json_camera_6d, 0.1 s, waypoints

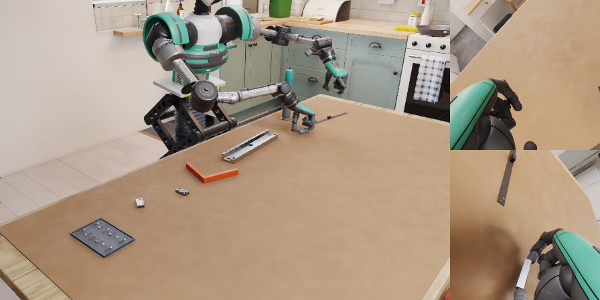R 331 -73 1770, 8 98 21, 94 -14 31, 22, tips 17 21 107, 17 71 108, 6 45 63, -10 43 56, -22 42 51. L 468 -245 1829, -1 91 40, -56 -34 75, 29, tips 16 -17 107, 16 -77 108, 7 -44 74, -10 -40 66, -21 -39 60. Base. Camera 658, 1 -91 -41
{"right": {"position": [0.331, -0.073, 1.770], "rotation": [-0.335, -0.170, 0.927, 0.939, -0.140, 0.314], "gripper": 0.022, "thumb": [0.017, 0.021, 0.107], "index": [0.017, 0.071, 0.108], "middle": [0.006, 0.045, 0.063], "ring": [-0.010, 0.043, 0.056], "little": [-0.022, 0.042, 0.051]}, "left": {"position": [0.468, -0.245, 1.829], "rotation": [-0.827, 0.218, -0.519, -0.562, -0.340, 0.754], "gripper": 0.029, "thumb": [0.016, -0.017, 0.107], "index": [0.016, -0.077, 0.108], "middle": [0.007, -0.044, 0.074], "ring": [-0.010, -0.040, 0.066], "little": [-0.021, -0.039, 0.060]}, "base": [0.000, 0.000, 0.000]}

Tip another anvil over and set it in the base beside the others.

{"right": {"position": [0.332, -0.072, 1.767], "rotation": [-0.383, -0.022, 0.924, 0.912, -0.166, 0.374], "gripper": 0.007, "thumb": [0.017, 0.031, 0.104], "index": [0.018, 0.061, 0.104], "middle": [0.006, 0.045, 0.063], "ring": [-0.010, 0.043, 0.056], "little": [-0.022, 0.042, 0.051]}, "left": {"position": [0.468, -0.245, 1.829], "rotation": [-0.835, 0.216, -0.507, -0.551, -0.341, 0.762], "gripper": 0.028, "thumb": [0.016, -0.017, 0.107], "index": [0.017, -0.077, 0.108], "middle": [0.006, -0.044, 0.074], "ring": [-0.010, -0.040, 0.066], "little": [-0.021, -0.040, 0.060]}, "base": [0.000, 0.000, 0.000]}
